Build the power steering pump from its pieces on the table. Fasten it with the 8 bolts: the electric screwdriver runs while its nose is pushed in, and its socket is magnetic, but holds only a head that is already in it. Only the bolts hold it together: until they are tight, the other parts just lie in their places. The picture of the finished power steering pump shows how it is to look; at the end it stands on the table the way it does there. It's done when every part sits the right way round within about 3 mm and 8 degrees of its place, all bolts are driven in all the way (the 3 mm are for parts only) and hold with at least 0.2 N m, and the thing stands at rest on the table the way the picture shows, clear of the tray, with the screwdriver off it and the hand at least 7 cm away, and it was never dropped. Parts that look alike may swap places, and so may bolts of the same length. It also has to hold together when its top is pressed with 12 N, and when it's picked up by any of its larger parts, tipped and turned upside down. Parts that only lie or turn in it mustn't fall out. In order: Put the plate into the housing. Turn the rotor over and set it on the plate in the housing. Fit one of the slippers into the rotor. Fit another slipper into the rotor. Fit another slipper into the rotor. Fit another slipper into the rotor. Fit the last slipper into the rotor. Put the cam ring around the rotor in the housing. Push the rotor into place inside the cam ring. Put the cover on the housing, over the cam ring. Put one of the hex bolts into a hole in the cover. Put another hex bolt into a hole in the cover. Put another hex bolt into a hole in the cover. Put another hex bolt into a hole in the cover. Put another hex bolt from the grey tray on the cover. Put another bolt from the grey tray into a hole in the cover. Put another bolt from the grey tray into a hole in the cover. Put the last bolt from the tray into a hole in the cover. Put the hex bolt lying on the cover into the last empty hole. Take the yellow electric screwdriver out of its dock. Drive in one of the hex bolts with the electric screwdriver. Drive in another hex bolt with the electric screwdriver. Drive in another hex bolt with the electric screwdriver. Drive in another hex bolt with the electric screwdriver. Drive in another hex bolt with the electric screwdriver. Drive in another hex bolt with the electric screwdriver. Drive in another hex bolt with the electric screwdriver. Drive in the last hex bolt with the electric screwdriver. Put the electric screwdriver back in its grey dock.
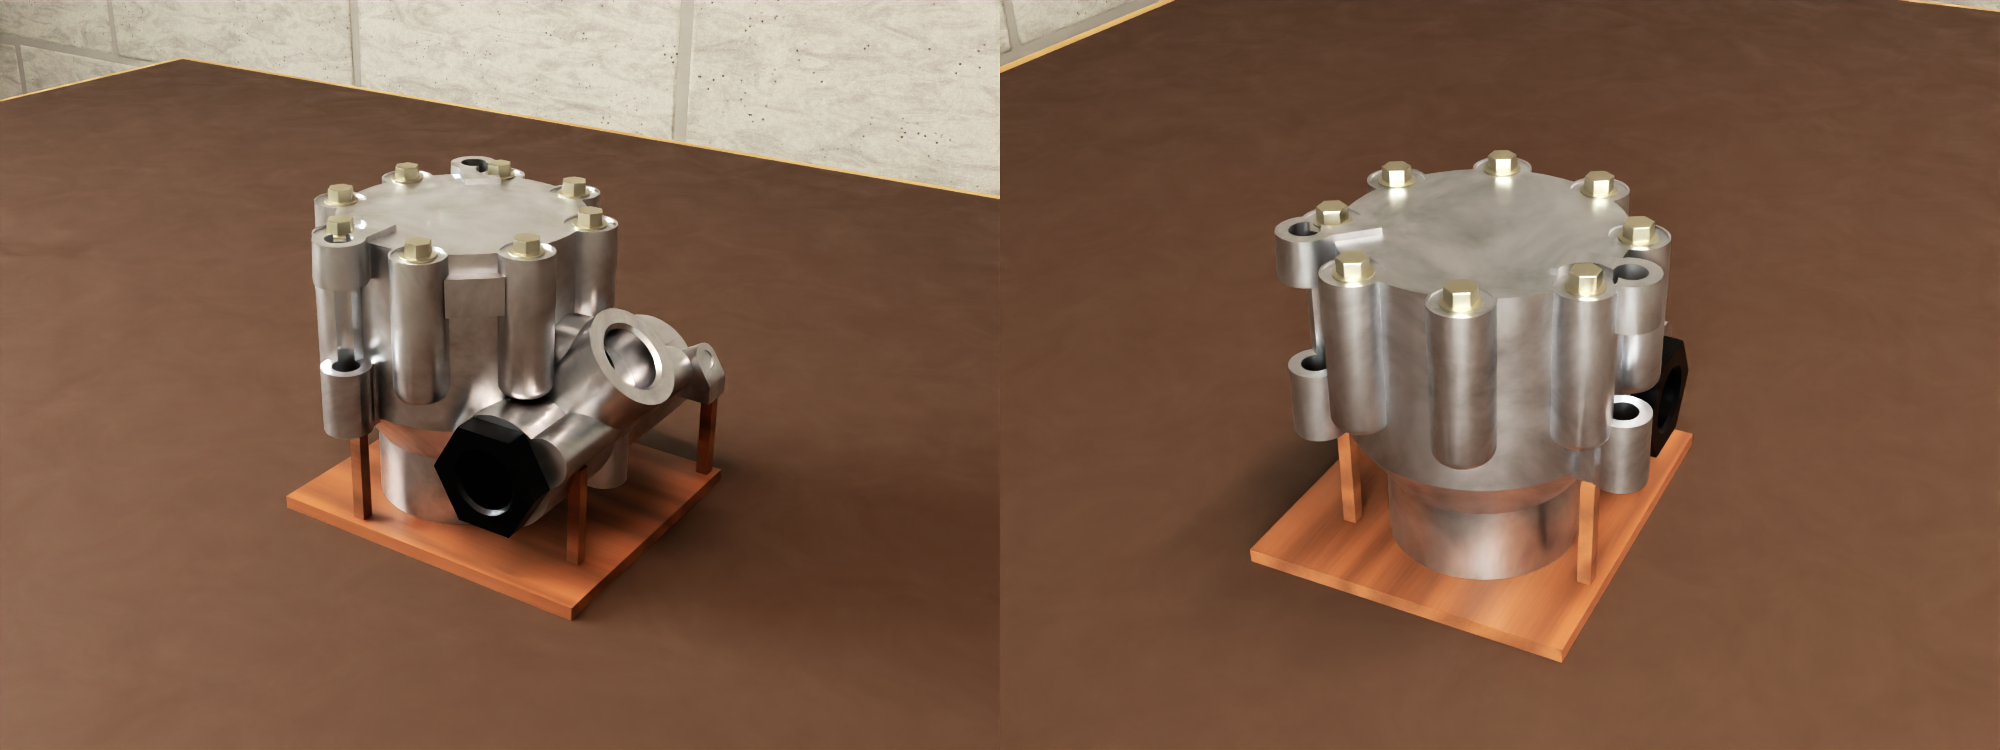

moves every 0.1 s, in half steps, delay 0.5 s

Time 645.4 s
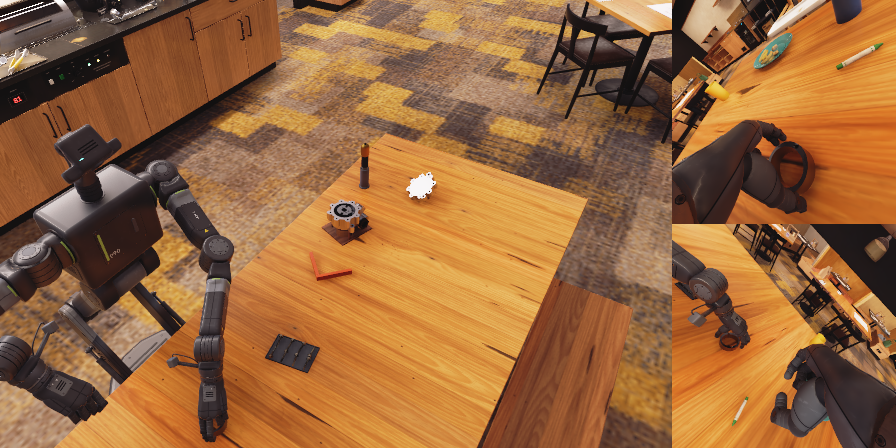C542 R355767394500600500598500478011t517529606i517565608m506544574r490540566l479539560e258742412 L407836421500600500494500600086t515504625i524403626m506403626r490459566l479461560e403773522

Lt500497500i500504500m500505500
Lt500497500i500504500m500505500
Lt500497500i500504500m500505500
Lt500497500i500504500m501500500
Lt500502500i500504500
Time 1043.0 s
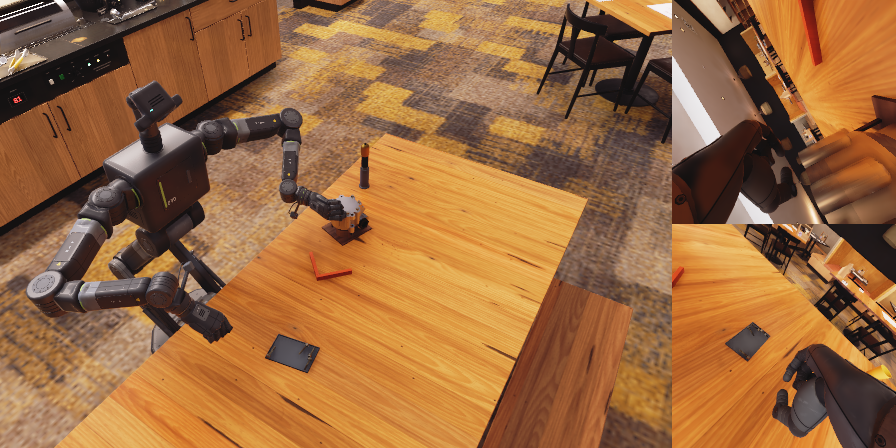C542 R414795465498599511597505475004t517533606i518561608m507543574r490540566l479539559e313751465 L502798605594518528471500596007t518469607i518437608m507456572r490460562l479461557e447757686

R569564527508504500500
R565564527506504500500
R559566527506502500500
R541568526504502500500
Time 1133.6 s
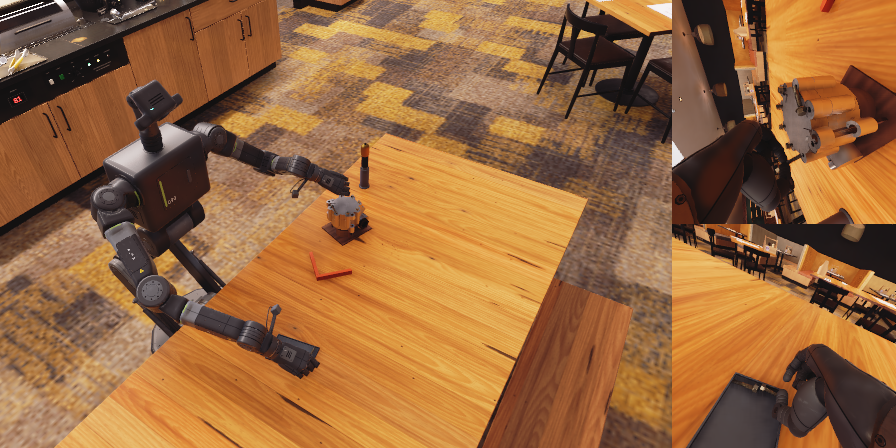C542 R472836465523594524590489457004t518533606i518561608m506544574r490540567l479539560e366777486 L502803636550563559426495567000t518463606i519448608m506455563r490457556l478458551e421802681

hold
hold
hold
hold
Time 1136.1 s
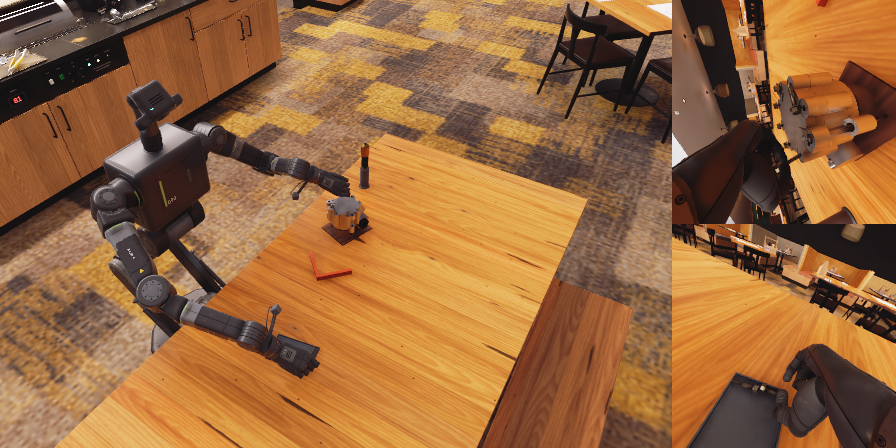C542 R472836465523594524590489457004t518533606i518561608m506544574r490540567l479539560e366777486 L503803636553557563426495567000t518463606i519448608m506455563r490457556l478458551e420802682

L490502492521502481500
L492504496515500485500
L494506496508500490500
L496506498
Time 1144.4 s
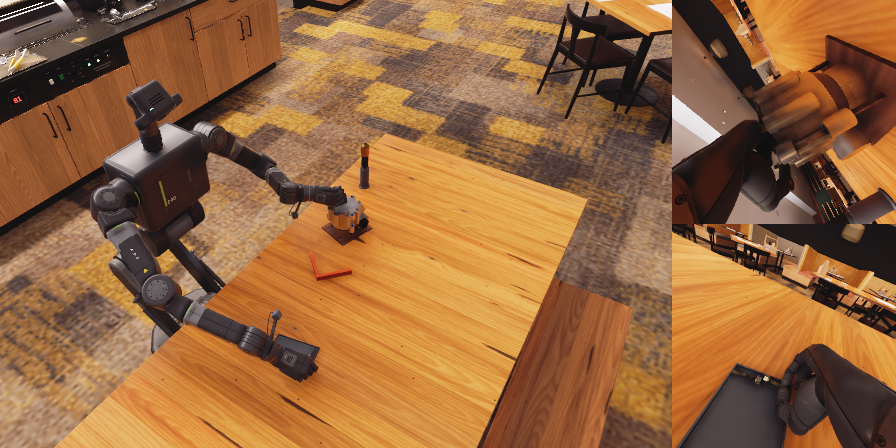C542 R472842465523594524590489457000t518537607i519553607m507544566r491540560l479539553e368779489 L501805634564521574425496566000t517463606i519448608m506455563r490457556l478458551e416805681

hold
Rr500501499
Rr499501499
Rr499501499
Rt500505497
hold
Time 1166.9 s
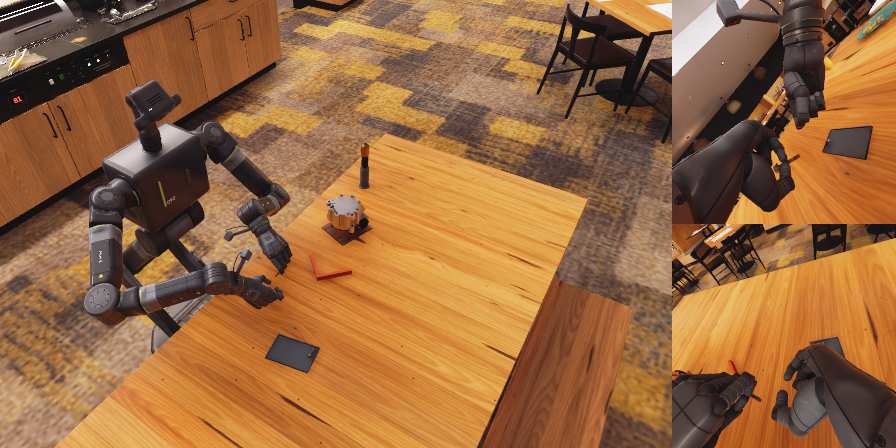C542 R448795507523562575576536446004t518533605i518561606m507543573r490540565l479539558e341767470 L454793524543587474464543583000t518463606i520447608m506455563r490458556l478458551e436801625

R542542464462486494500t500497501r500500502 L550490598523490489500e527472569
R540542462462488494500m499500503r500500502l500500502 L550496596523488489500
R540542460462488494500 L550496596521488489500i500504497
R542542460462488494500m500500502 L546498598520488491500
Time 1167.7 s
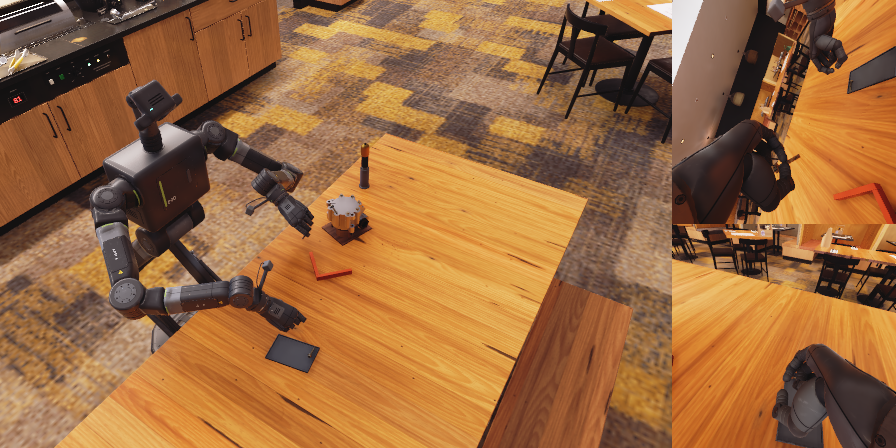C542 R464813490517590541587506451004t518533606i518561608m506543574r490540565l478539560e355768476 L474784560558581503459526588000t518463606i519447607m506455563r490458556l478458551e448790646

R524564493486496497500 L531500606518482495500
R516556503 L529504603516482497500
R508542504 L527508601516482497500e482464579
R502520504 L525516601516480497500t500496498
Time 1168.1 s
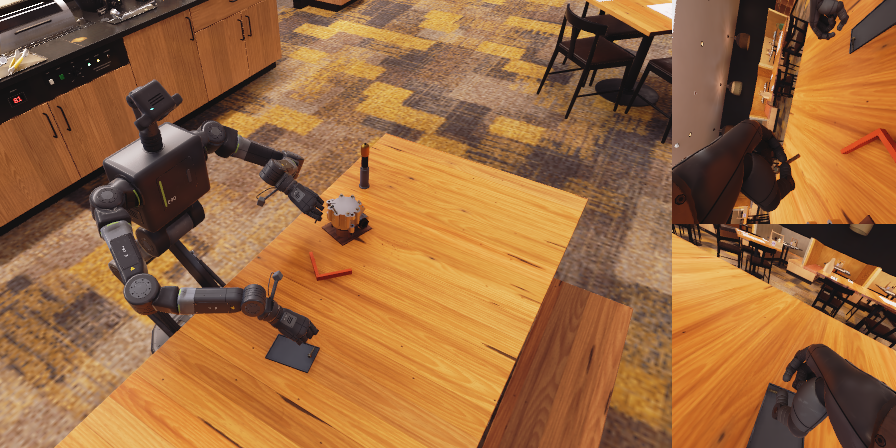C542 R473823481517596520591492460004t518533606i518561608m506543574r490540565l478539560e363769481 L483784580560578519452517586000t519463607i519447607m506455563r490458556l478458551e448786661

L523526601514480497500
L519536601512480499500
L514540593512480501500
L508540584512482501500
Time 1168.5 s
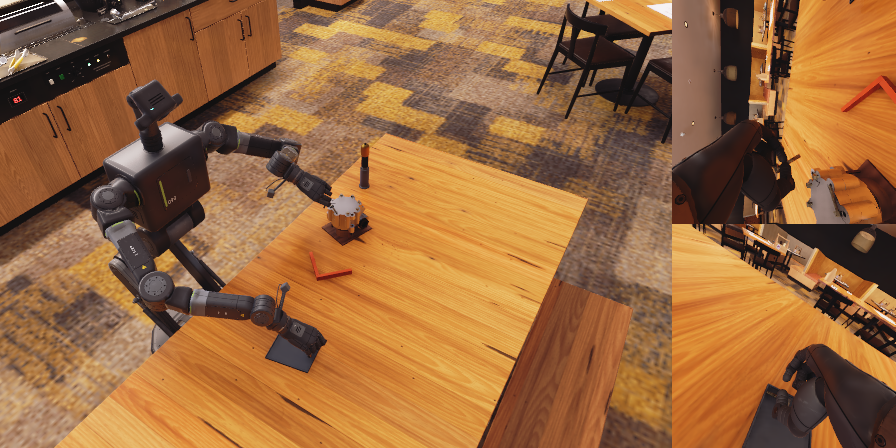C542 R477834481517597514592489462004t518533606i518561608m506543574r490540565l478539560e368774487 L489785601559573535442509581000t519463607i519447608m506455563r490458556l478458551e444780677

L505540564508486500500
L504542536504492498500
L501540512
hold
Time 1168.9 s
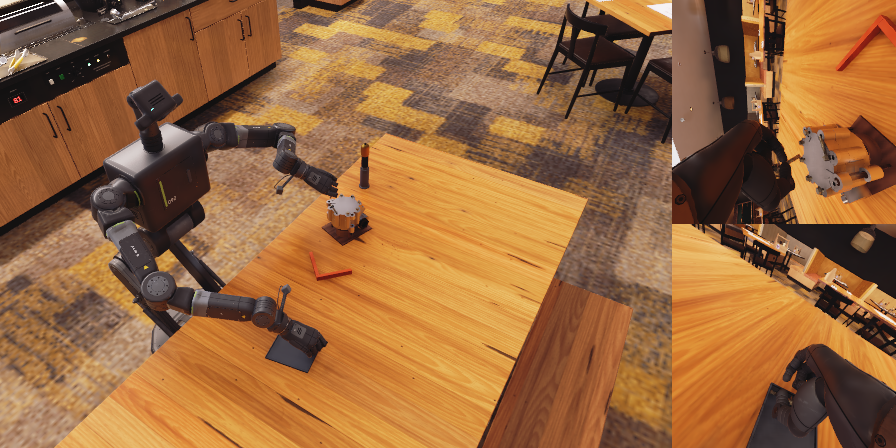C542 R477835481518597514592489462004t518533606i518561608m506543574r490540565l478539560e368775487 L493792621554569549432502573000t519463607i519447608m506455563r490458556l478458551e438772692

L498506500
hold
hold
hold
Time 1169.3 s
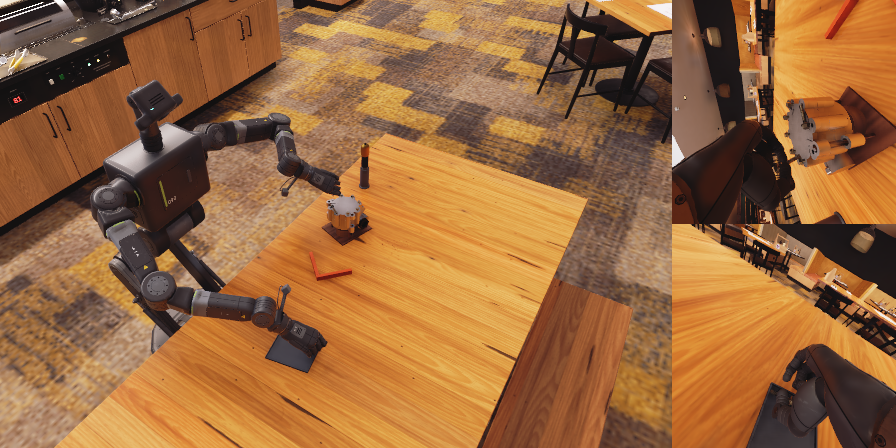C542 R477835481518597514592489462004t518533606i518561608m506543574r490540565l478539560e369775487 L494801630551567555427500568000t519463607i519447608m506455563r490458556l478458551e434769697

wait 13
Lt499496498
hold
hold
hold
hold
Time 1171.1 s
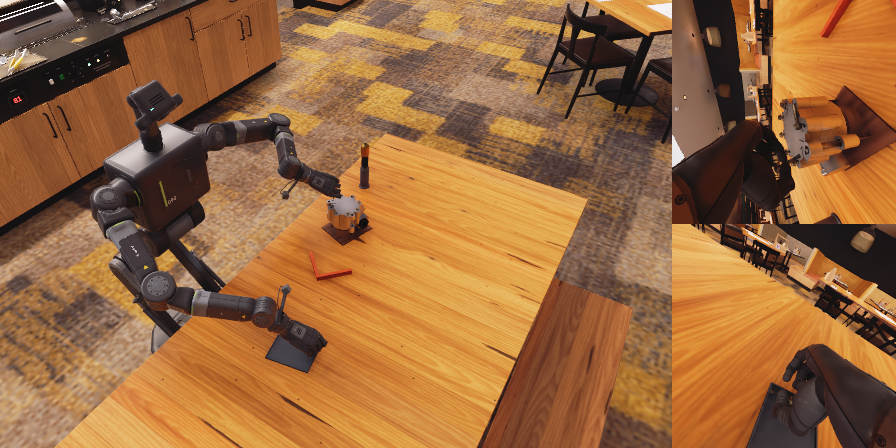C542 R477835481518597514592489462004t518533606i518561608m506543574r490540565l478539560e369775487 L494802631551567555427500568000t519463607i519447608m506455563r490458556l478458551e434769697

Lt500496498
hold
hold
hold
hold
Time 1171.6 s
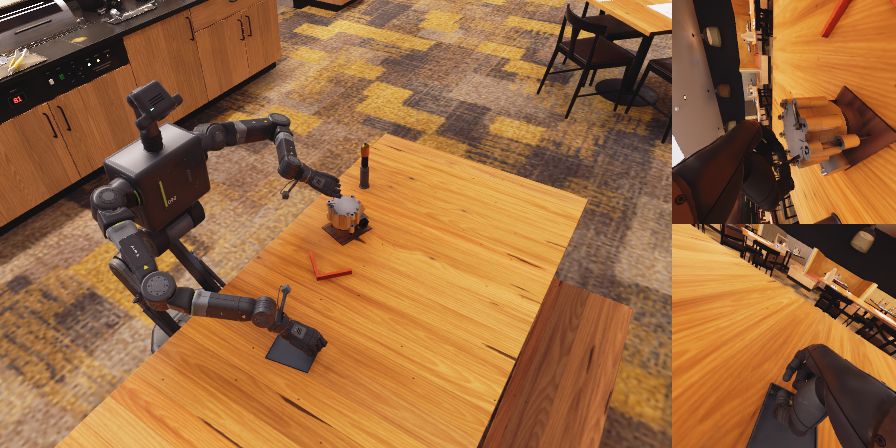C542 R477835481518597514592489462004t518533606i518561608m506543574r490540565l478539560e369775487 L494802631551567555427500568000t518463607i519447608m506455563r490458556l478458551e434769697

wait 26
L496500496506500500500t501496498
L494504494512498499500
L494506494
L496504496506500498500
L496502498502500498500
L496502500
L498502502
L500500502
L500500500
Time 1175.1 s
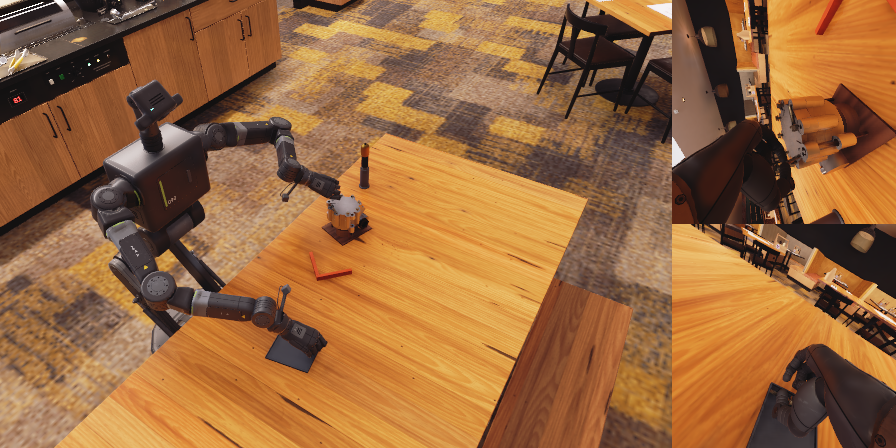C542 R477835481518597514592489462004t518533606i518561608m506543574r490540565l478539560e369775487 L494803630551563558426497568000t518463607i519447608m506455563r490458556l478458551e435773695

L500500500
hold
hold
hold
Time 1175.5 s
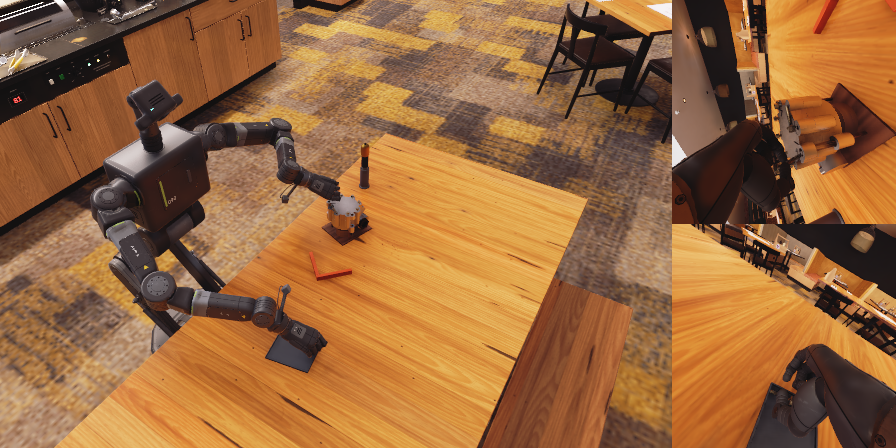C542 R477835481518597514592489462004t518533606i518561608m506543574r490540565l478539560e369775487 L494804630551563559426497568000t518463607i519447608m506455563r490458556l478458551e434773695

hold
hold
hold
hold
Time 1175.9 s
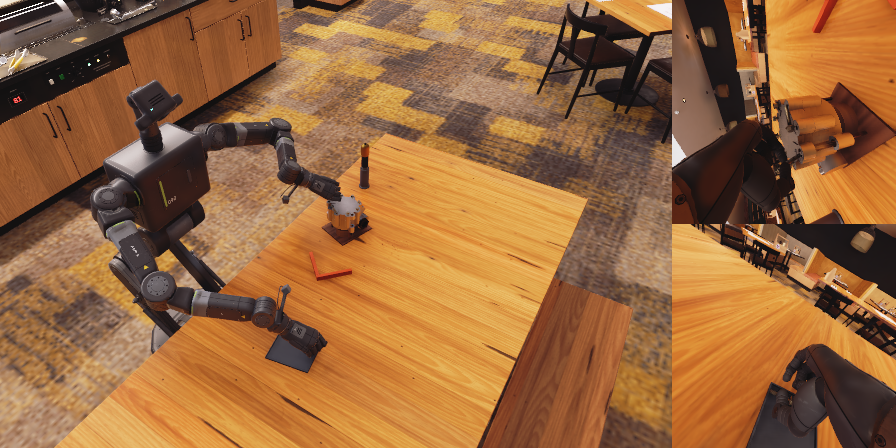C542 R477835481518597514592489462004t518533606i518561608m506543574r490540565l478539560e369775487 L494804630551563559426496568000t518463606i519447608m506455563r490458556l478458551e434773695

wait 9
L496496498506500494500
L492496496513500487500
L490498494521500481500
L490498492525500477500
L492498492527500475500t500496497
L490498492525500475500
L490500492525500475500
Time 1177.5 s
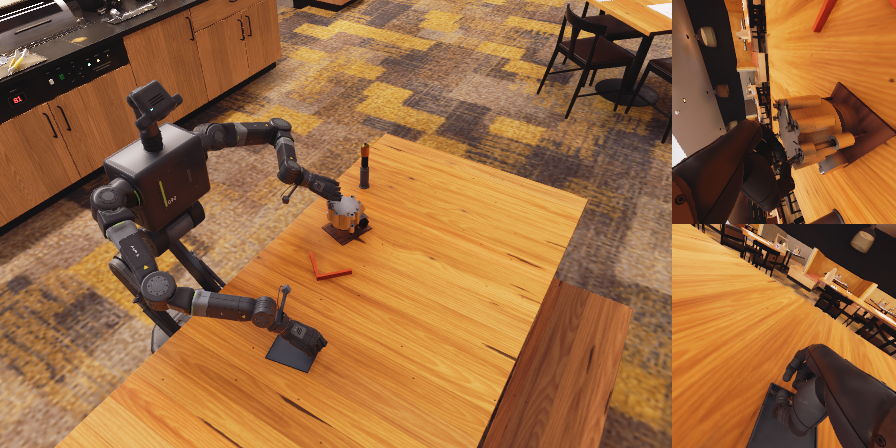C542 R477835481518597514592489462004t518533606i518561608m506543574r490540565l478539560e369775487 L494804630552560560426496568000t518463606i519447608m506455563r490458556l478458551e435775694

L490500492523500477500t500496498
L492502494519500483500
L492504494513500489500
L494506498
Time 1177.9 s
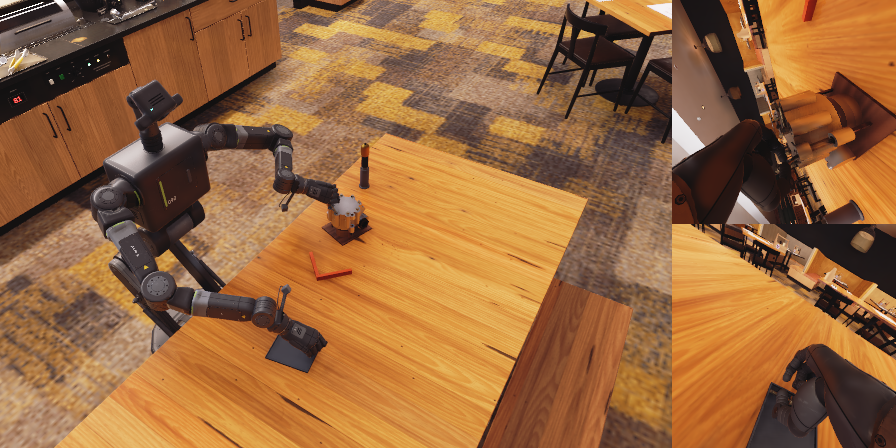C542 R477835481518597514592489462004t518533606i518561608m506543574r490540565l478539560e369775487 L493803629560541568426497567000t518463606i519447608m506455563r490458556l478458551e435781689

L496508500
L498506500
L498504500
L498502498
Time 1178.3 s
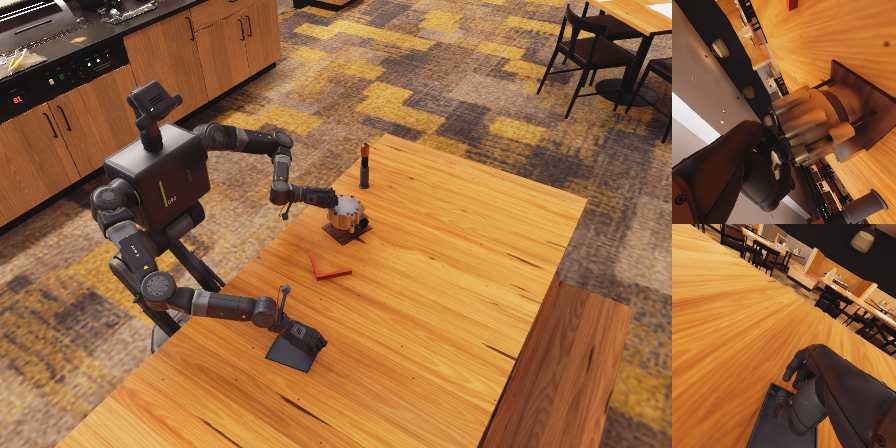C542 R477835481518597514592489462004t518533606i518561608m506543574r490540565l478539560e369775487 L492803628565523573426497567000t518463606i519447608m506455563r490458556l478458551e435785686

hold
hold
hold
hold
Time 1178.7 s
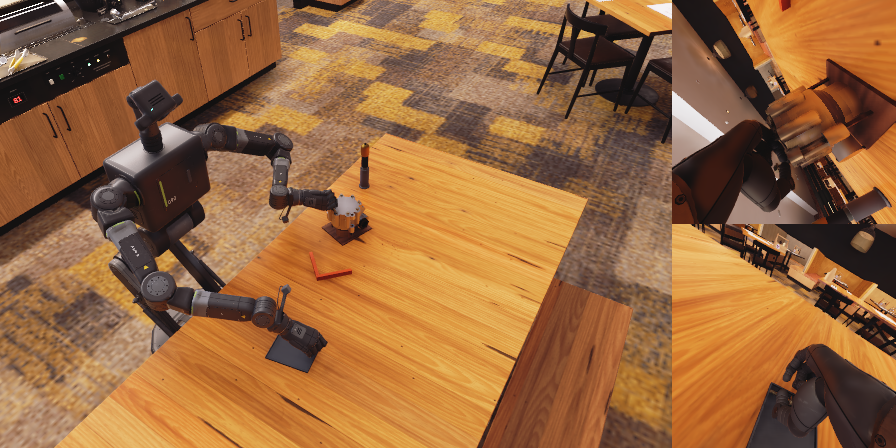C542 R477835481518597514592489462004t518533606i518561608m506543574r490540565l478539560e369775487 L492805628565520573425497567000t518463606i519447608m506455563r490458556l478458551e434786685

hold
hold
hold
hold
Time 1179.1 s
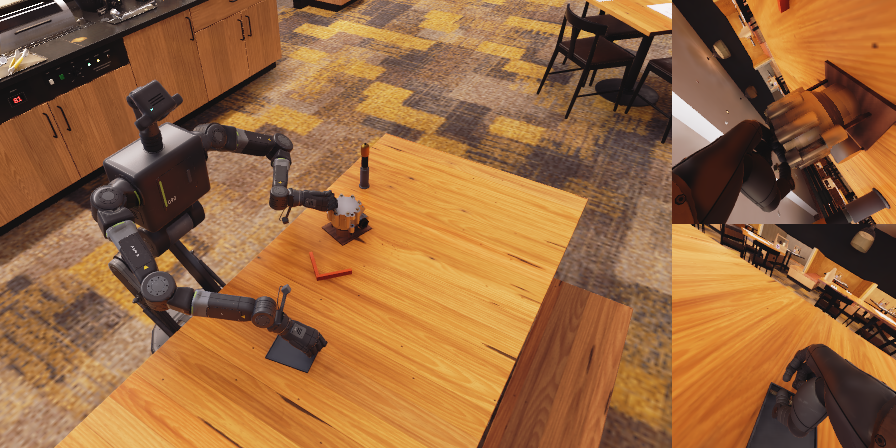C542 R477835481518597514592489462004t518533606i518561608m506543574r490540565l478539560e369775487 L492805628565521573425497567000t518463606i519447608m506455563r490458556l478458551e434786685

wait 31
R498500500
R496510498
R496520498500502500500
R496528498
R500526500
R500522500
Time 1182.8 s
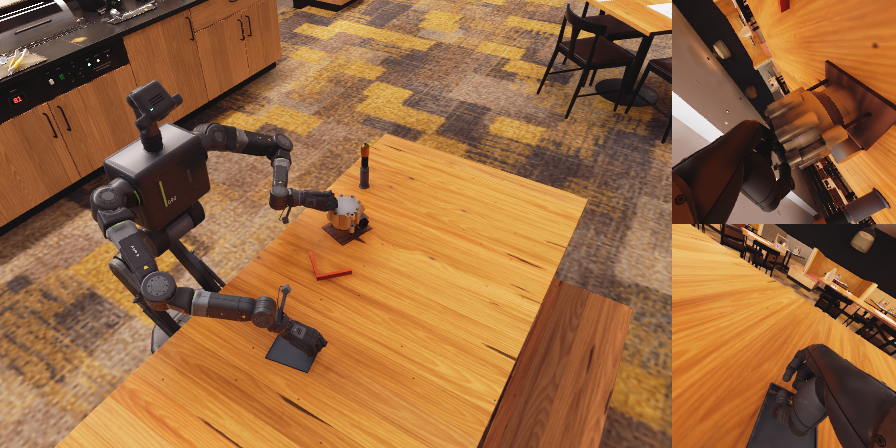C542 R477835481518597514592489462004t518533606i518561608m506543574r490540565l478539560e369775487 L492805628565521573425497567000t518463606i519447608m506455563r490458556l478458551e434786685

R498516500
hold
hold
Rt500502500i500498500
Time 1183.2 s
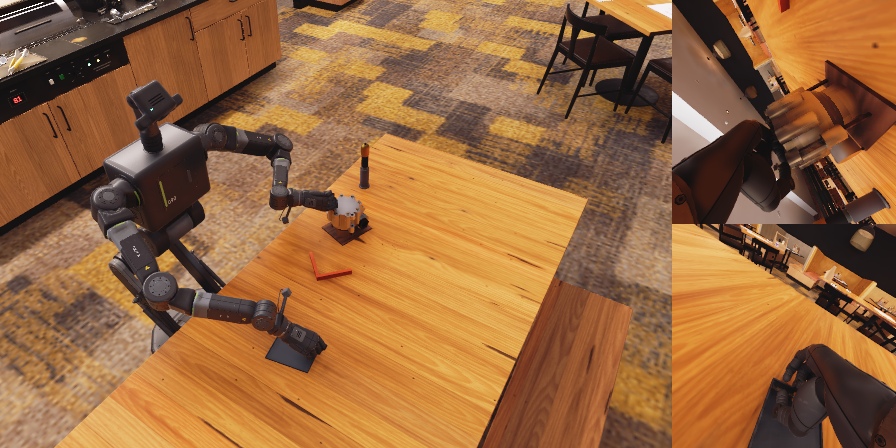C542 R477840481518597514592489461004t518533606i518561608m506543574r490540565l478539560e369777489 L492805628565521573425497567000t518463606i519447608m506455563r490458556l478458551e434786685

Rt500505500i500495500
R498502500
Ri500496500
Ri500496501
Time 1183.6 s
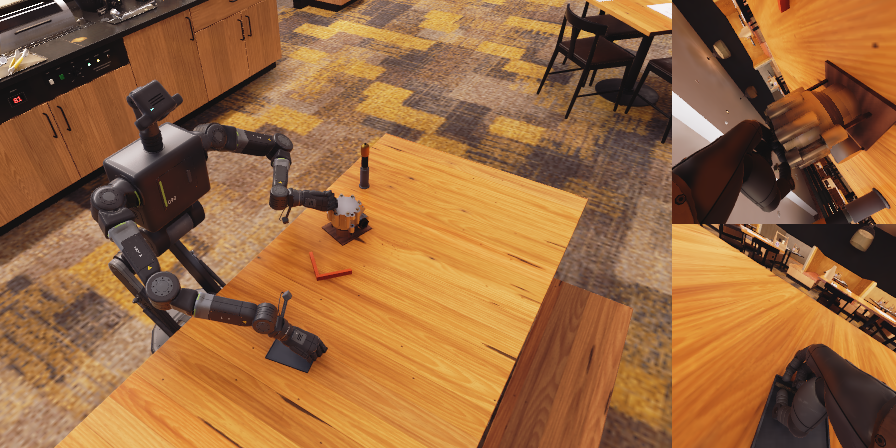C542 R477842481518597514592489461004t518533606i519561608m506543574r490540565l478539560e370778490 L492805628565521573425497567000t518463606i519447608m506455563r490458556l478458551e434786685

Rt500501500i501496501
R496500500t500499500i500501500
Rt500500499i500499499m500500499l501500499
Rt500502498i500497498m500500497r500501498l501500497
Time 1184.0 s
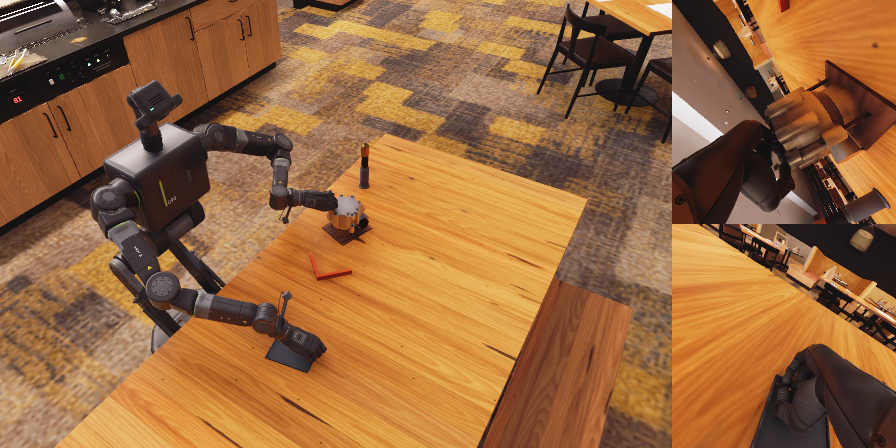C542 R477842480518597514591489461000t518537606i519557607m506543574r490540565l478539560e370778490 L492805628565521573425497567000t518463606i519447608m506455563r490458556l478458551e434786685

R498500500r500500497
R498500500t500503499m500500497r500500497l501500497
Ri501497499m500500497r500500497l500500498
R498500500m500500497r500500497l500500498 Lt500497499
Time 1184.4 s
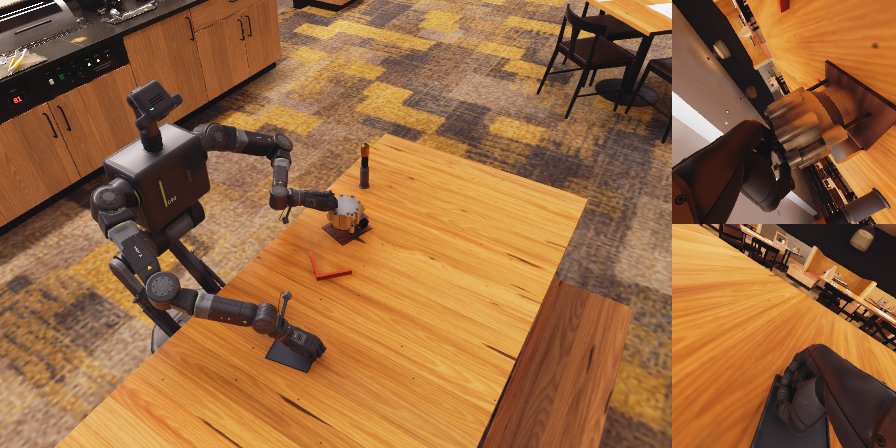C542 R477843481518597514592489461000t518537606i519555607m507543574r490540565l478539560e370778490 L492805628565521573425497567000t518463606i519447608m506455563r490458556l478458551e434786685

Rt501504499i501496499m500500497r500500497l500501498
Rm500500497r500501497l501501498 Lt500496498i501505497
Rm500500497l501501498
Rt500504498m500500497r500501498l500501498
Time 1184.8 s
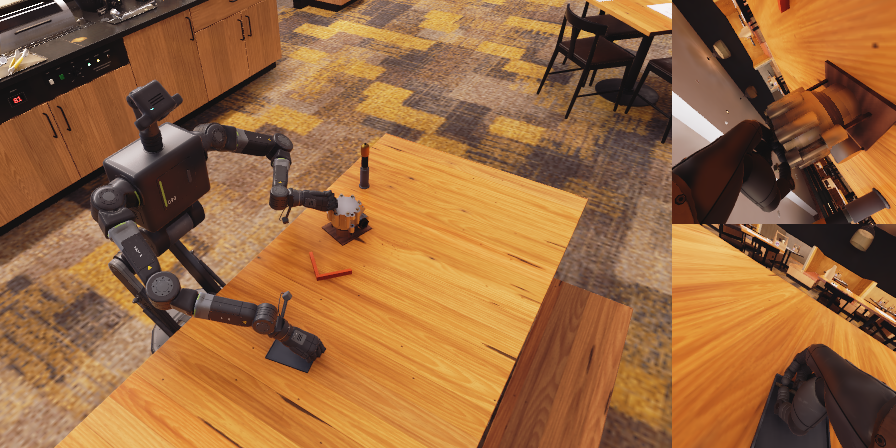C542 R477843480518597514592489461000t518538606i519554607m507543570r490540562l479539556e370778490 L492805628565521573425497567000t518463606i519447608m506455563r490458556l478458551e434786685

Rm500500497r500501498
Rm500501498l500501499
Rr500501499l500501499
Rm500501499
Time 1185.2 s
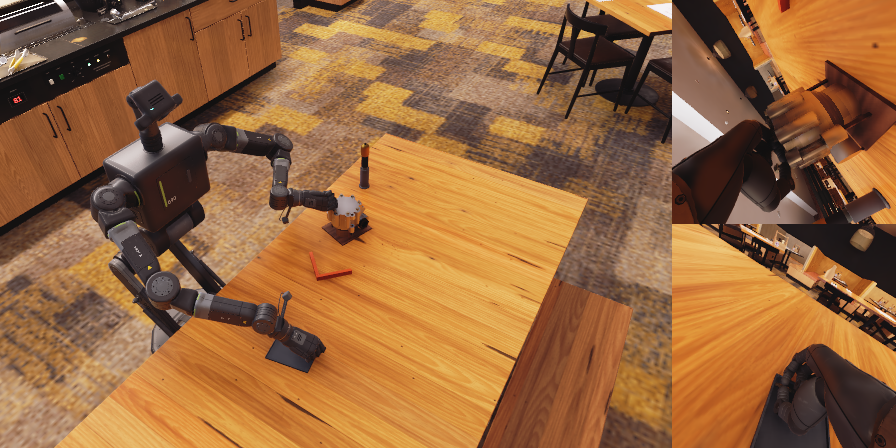C542 R477843480518597514591489461000t518538606i520553607m507543566r490541559l479540553e370778490 L492805628565521573425497567000t518463606i520448607m506455563r490458556l478458551e434786685

Rr499501499
Rr499501499
hold
hold
hold
Ri500496498
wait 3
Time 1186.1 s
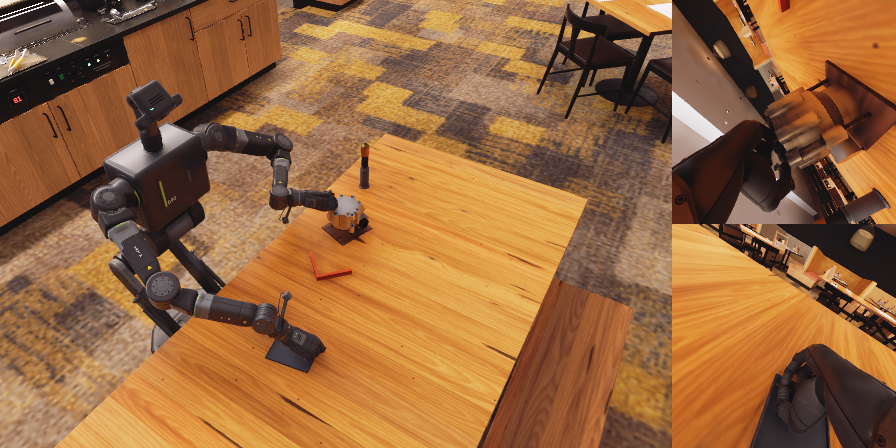C542 R477843480518597514591489461000t518538606i520553607m507545563r490543556l478542551e370778490 L492805628565521573425497567000t518463606i520448607m506455563r490458556l478458551e434786685

hold
hold
hold
hold
hold
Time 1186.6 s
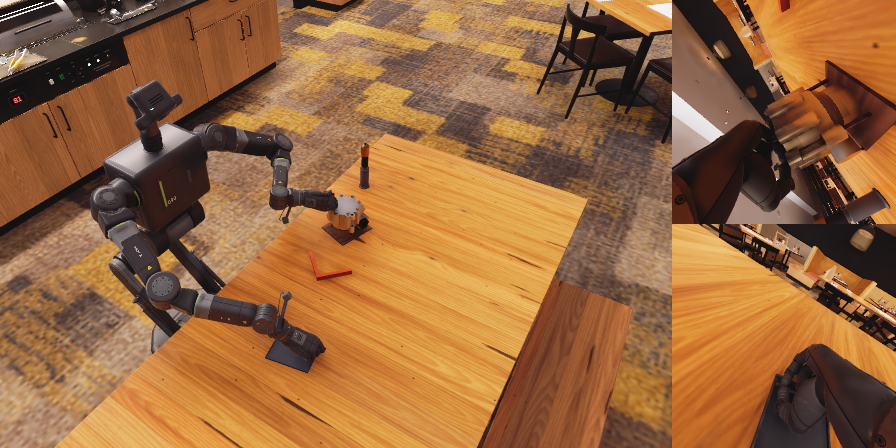C542 R477843480518597514592489461000t518538606i519553607m507545563r490543556l478542551e370778490 L492805628565521573425497567000t518463606i520448607m506455563r490458556l478458551e434786685

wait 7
Lt501495498
hold
hold
Rt501503498
hold
hold
hold
hold
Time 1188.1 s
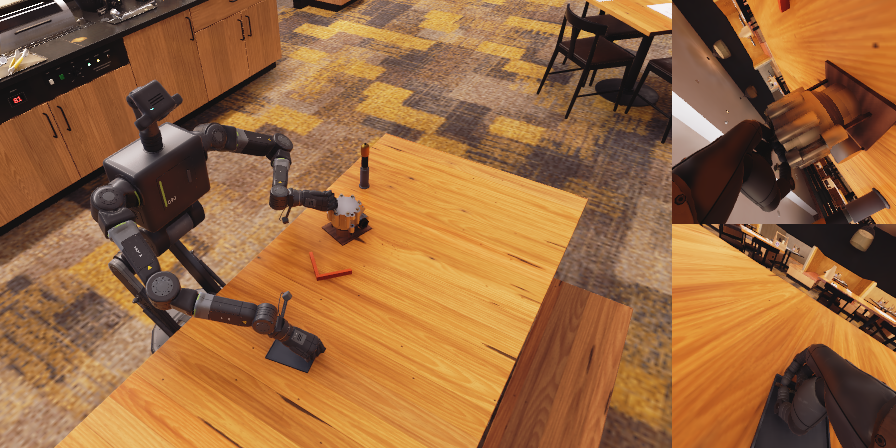C542 R477843480518597514592489461000t518538606i519553607m507545563r490543556l478542551e370778490 L492805628565521573425497567000t518463606i520448608m506455563r490458556l478458551e434786685

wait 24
Ri501496498
hold
Rt500503499
Lt500497499i500503499
R498496502 Lt500499500i500501500
R498492502 Lt500501500i500499500
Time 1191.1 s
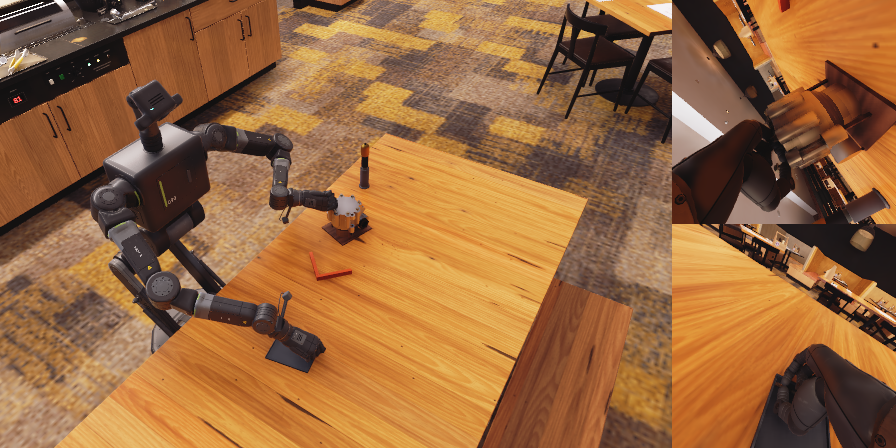C542 R477843480518597514592489461000t518537606i519553607m507545563r490543556l478542551e370778490 L492805628565521573425497567000t518463606i520448608m506455563r490458556l478458551e434786685

R498484500 Lt500502500i500498500
R498476498t501504499 L496496500t500503500i500497500
R498466498e497480488 L494492498t500503500i500497500
R498460500t501505498 L490486494t500506500i499491500m500501503r500501502l500501502
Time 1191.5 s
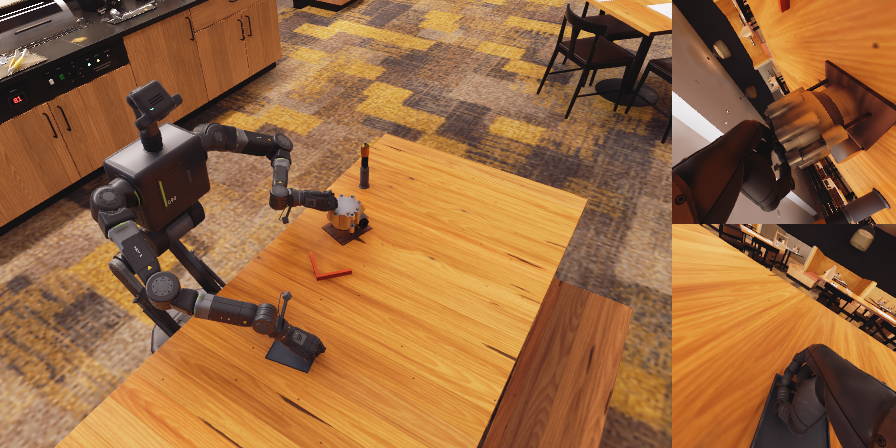C542 R477843480518597514591489461000t518537606i519553607m507545563r490543556l478542551e370778490 L492805628565521573425497567000t518463607i520448608m506455563r490458556l478458551e434786685

R498450502i500496498 L487478487m500501506r500501503l500501503
R494452502504502502500 L483472483t499502500m500500506r500502507l501502506
R490462504512506503500 L481464481t499499500i499499500m500500506l500501504
R485478511520510505500 L481466481502502502500t499500500i499499500m500500505r500500504l500500503e515500483
